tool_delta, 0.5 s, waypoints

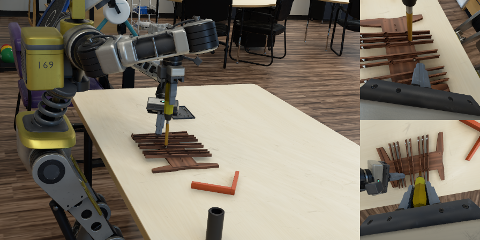R 3 518 1606, 0 100 0, 37 0 -93, 31. L -29 669 1689, -9 77 -63, -99 0 14, 0. Base. Camera 1481, 2 34 94, 100 -7 0

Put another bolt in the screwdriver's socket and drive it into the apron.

R501500509500500500490 L491500510500500500501 B500500500
